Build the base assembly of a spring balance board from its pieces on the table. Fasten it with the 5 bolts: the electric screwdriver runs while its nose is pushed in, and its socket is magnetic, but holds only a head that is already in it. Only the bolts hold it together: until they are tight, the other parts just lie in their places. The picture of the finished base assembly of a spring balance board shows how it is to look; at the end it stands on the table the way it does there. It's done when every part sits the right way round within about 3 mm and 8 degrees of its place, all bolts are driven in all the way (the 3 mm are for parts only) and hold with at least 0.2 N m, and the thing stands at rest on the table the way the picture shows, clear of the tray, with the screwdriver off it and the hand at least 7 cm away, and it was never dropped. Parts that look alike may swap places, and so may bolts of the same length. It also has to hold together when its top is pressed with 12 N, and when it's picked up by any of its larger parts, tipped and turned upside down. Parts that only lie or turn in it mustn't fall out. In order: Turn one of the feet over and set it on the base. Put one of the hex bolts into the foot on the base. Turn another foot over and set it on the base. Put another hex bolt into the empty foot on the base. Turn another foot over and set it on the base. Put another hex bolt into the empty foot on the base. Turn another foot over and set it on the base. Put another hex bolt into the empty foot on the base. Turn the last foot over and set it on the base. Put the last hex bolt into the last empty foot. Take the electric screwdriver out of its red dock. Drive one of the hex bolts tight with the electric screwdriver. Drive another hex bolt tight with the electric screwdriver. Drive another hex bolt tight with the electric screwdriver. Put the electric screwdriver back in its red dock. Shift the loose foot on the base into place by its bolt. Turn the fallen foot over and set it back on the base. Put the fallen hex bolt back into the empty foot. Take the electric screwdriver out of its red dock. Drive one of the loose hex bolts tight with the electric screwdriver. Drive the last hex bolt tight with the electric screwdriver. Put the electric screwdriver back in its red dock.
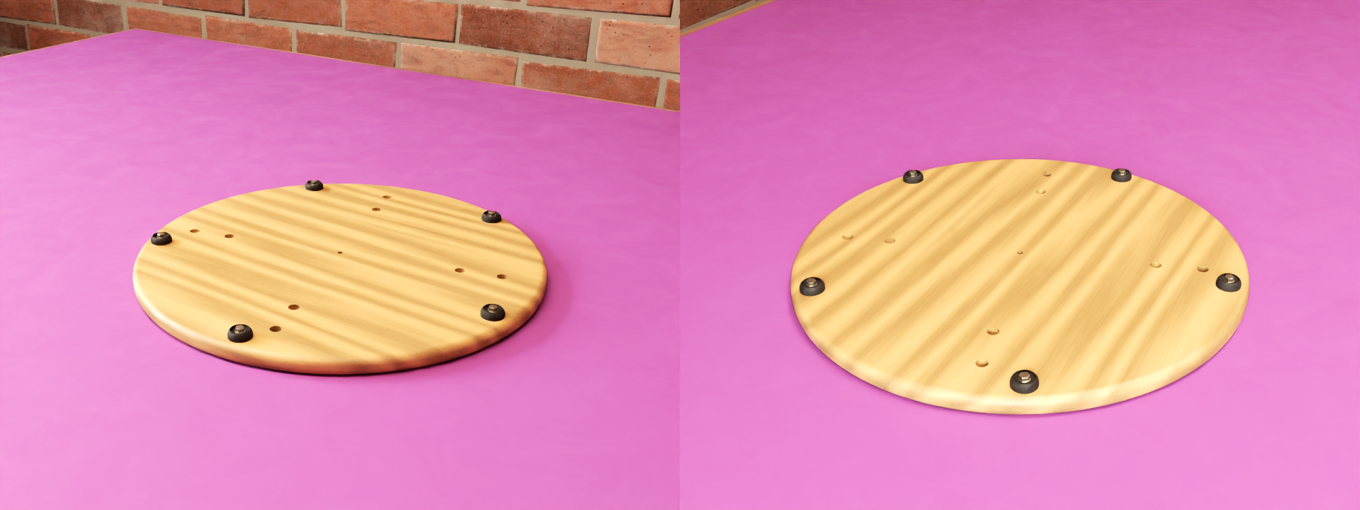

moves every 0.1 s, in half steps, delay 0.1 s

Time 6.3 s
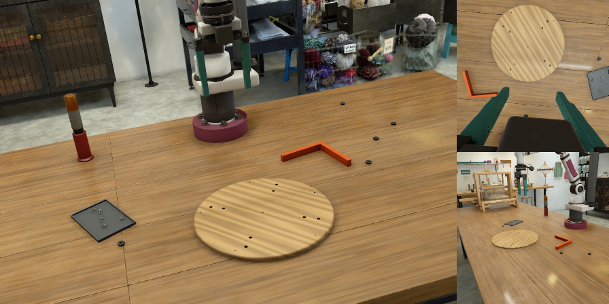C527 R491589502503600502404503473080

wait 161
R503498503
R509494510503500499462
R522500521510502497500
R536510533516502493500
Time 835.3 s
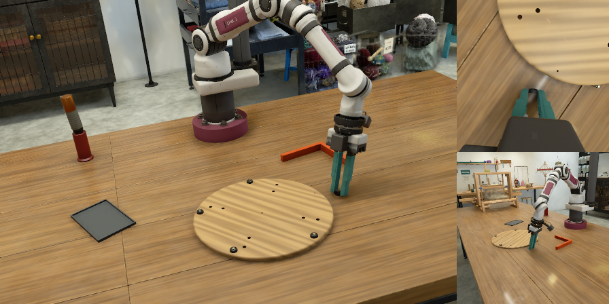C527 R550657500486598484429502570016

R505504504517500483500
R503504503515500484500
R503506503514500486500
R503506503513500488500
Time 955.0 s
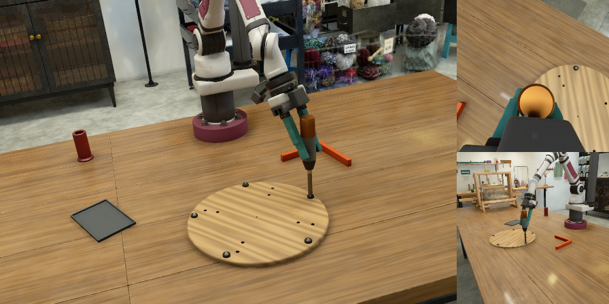C527 R533627494532589469428502431032

hold
hold
hold
R500508500
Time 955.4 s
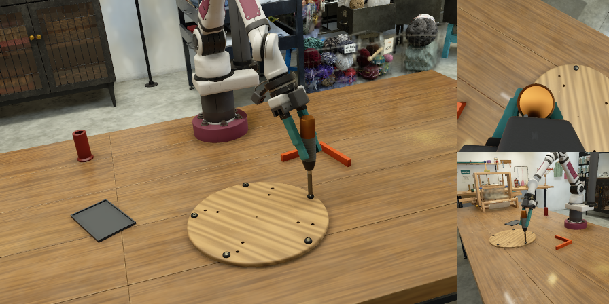C527 R533627494532589469428502431032

hold
hold
hold
hold
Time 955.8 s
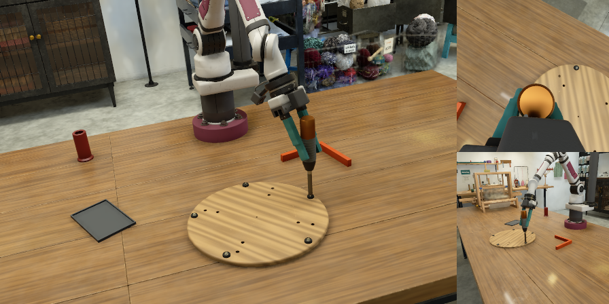C527 R533628494532589469428502431032

hold
hold
hold
hold
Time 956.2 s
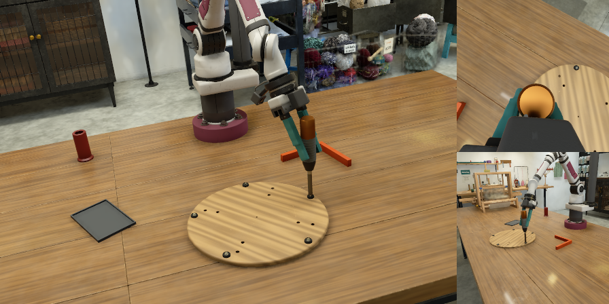C527 R533628494532589469428502431032

R499506502
hold
R499508502
R499508502500502500500
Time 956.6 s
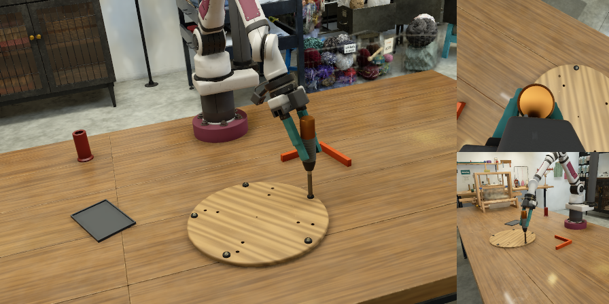C527 R533628494532589468428502431032

hold
hold
R500508500
hold
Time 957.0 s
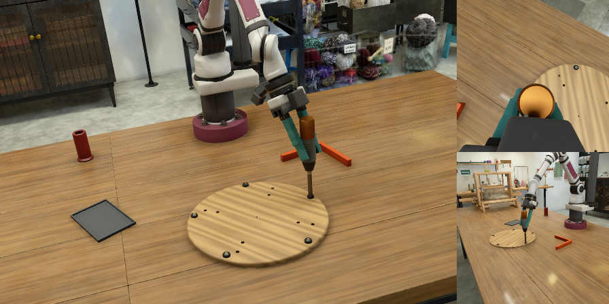C527 R533628494532589468427502432032

hold
hold
hold
hold
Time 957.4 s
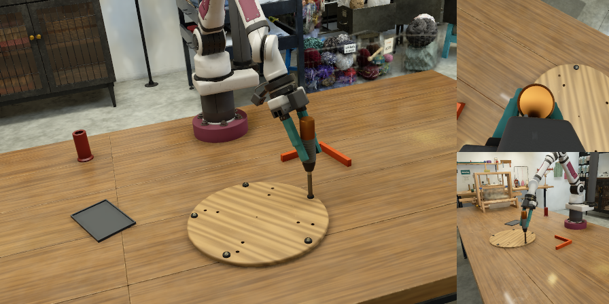C527 R533628494532589468427502432032

hold
R500508500
hold
hold
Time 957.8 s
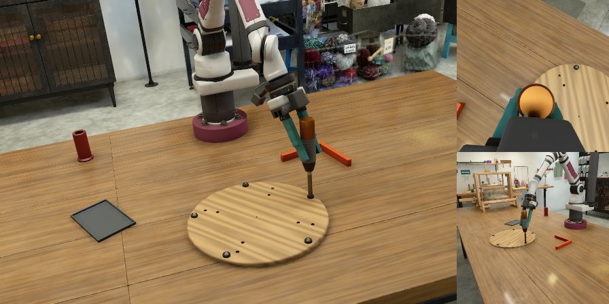C527 R533628494532589468427502432032

hold
hold
hold
hold
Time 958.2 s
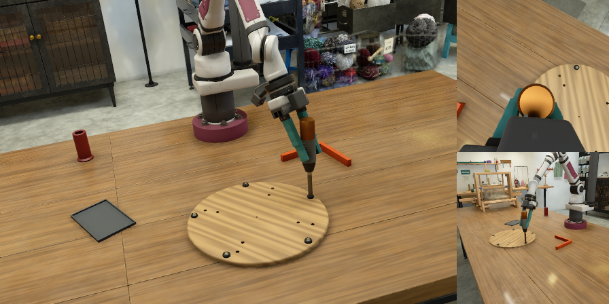C527 R533628494532589468428502431032

hold
R499508502
hold
hold
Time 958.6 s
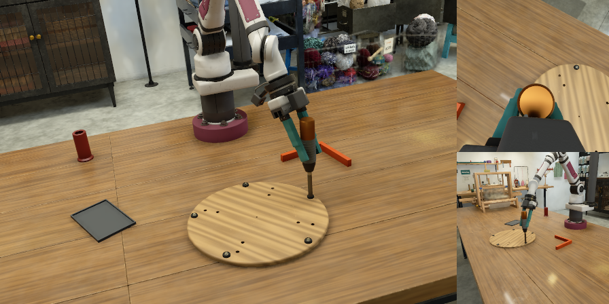C527 R533628494532589468427502432032

hold
hold
hold
hold
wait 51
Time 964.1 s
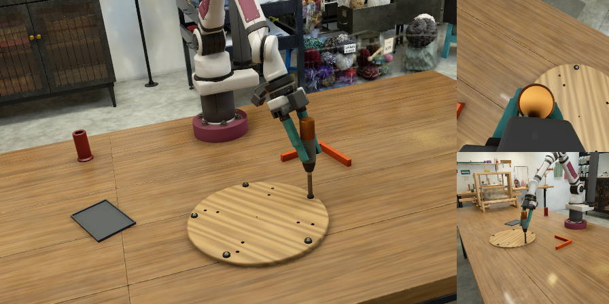C527 R533628494532589468427502432032

hold
hold
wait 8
R500504500
R500498500
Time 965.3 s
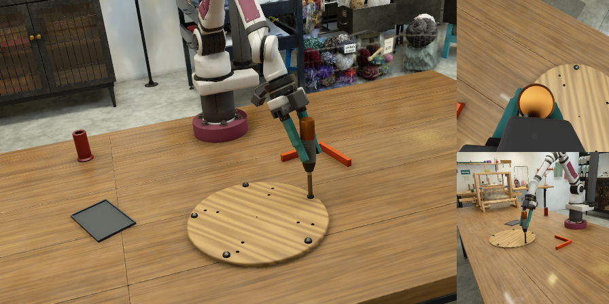C527 R533628494532589468427502432032

R497496497503500499500
R492500493507500492500
R487502489513500488500
R486502486515500484500
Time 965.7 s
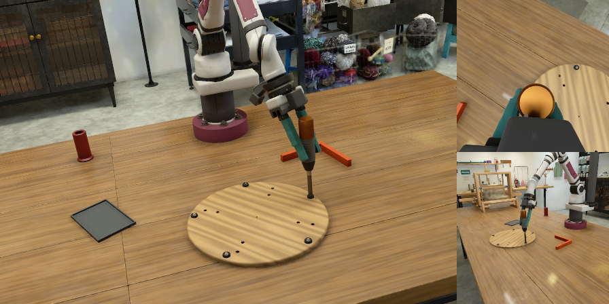C527 R532627493535589471427506431032

R484502485515500482500
R483504483516502480500
R483504483515502482500
R484504485515502482500
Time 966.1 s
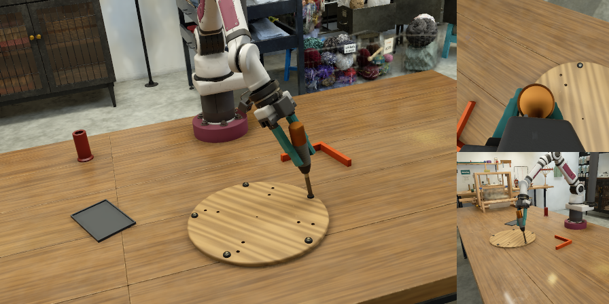C527 R528628489549586484430527434032

R485502488512502485500
R489500489509502488500
R492496493505500493500
R495492496
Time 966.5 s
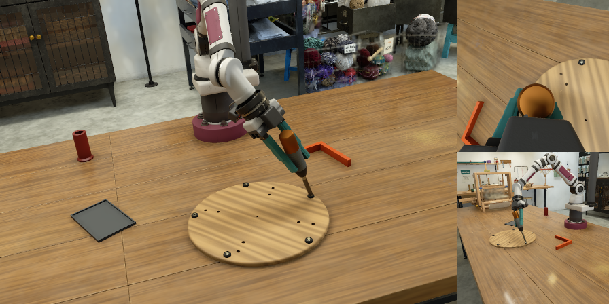C527 R525629487557582490433539437032

R494490500500502500500
R488488504503504499500
R471486508504506500500
R452488514506510500500
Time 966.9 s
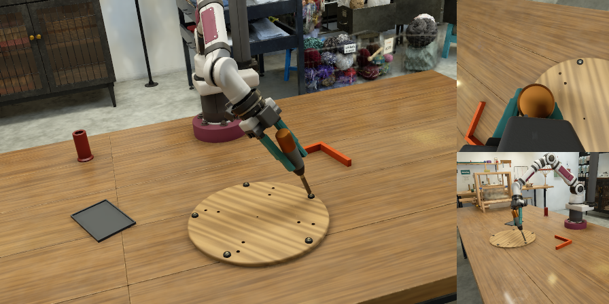C527 R524627487558581491433541438032

R432488521509516499500
R413488531513520499500
R406488539513520501500
R406484543513522501500
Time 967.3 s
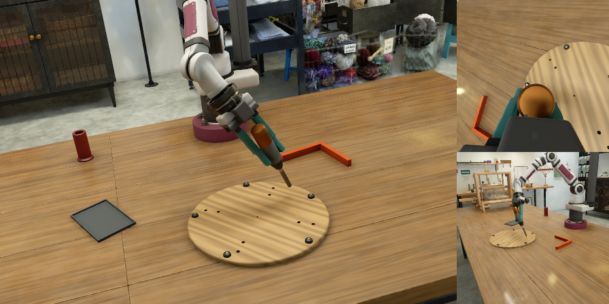C527 R510624491557581489427545448032

R409482548513522501500
R406480554512522502500
R409480559510524502500
R412482561509524504500
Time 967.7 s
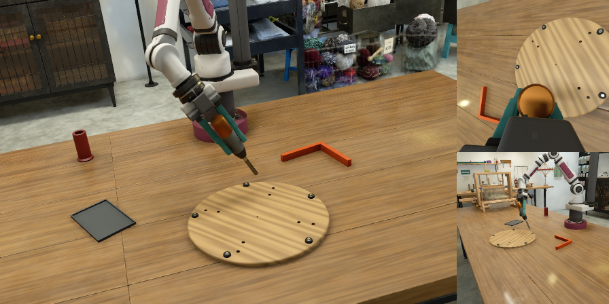C527 R490621501555582486420548465032

R412482562509522505500
R412482562507522505500
R415484566504524506500
R416484568505524510500
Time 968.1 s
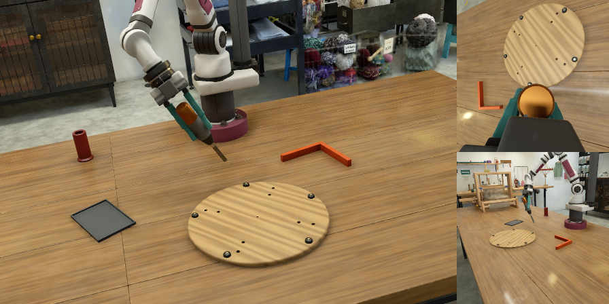C527 R471616514551584480414548482032

R415482566504524512500
R412484561501524513500
R412486556501524515500
R411488554502526516500
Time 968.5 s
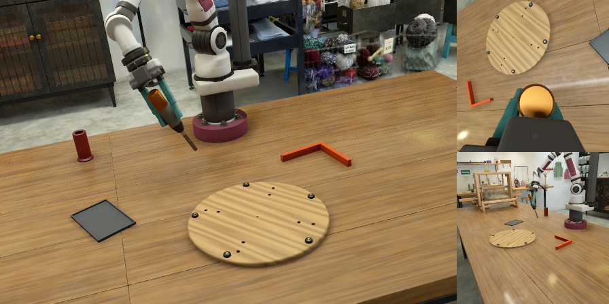C527 R451613529538588471408540500032

R406486554502526518500
R403484553499526519500
R401486552499526519500
R401488550501526520500
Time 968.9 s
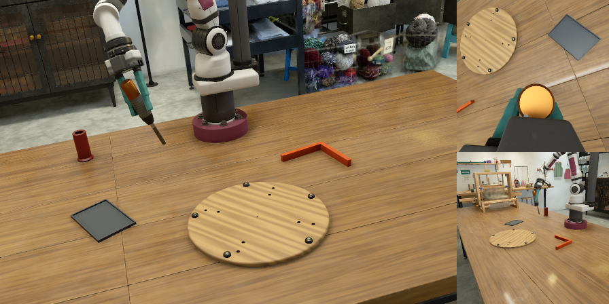C527 R433610539524591465406531516032

R404488549501528520500
R404486549501528520500
R408486550499528519500
R410486555499528519500
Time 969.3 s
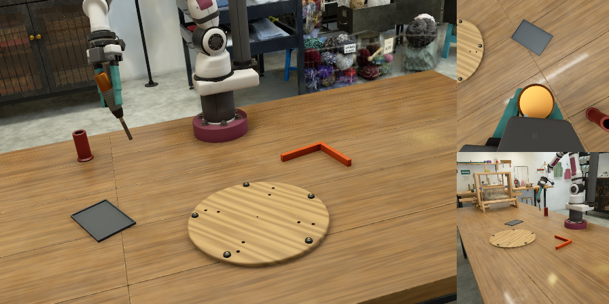C527 R413607549504592461408519534032

R411488560500528517500
R411490564501528515500
R415494566501528515500
R418498569501530513500
